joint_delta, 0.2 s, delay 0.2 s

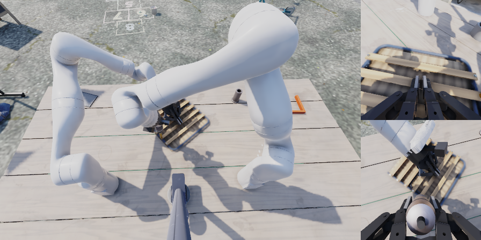R joints 63 31 -23 96 41 67 61, 282 83 200, 42 -11 -90, -27 -96 0, 38. L joints -7 68 -49 93 0 50 104, 375 -10 49, -52 -53 -66, -76 65 8, 7. Camera -92 -3 811, 52 -2 -85, -4 -100 0

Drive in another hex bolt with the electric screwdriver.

R491474493499485523517490 L502496502500501504495502
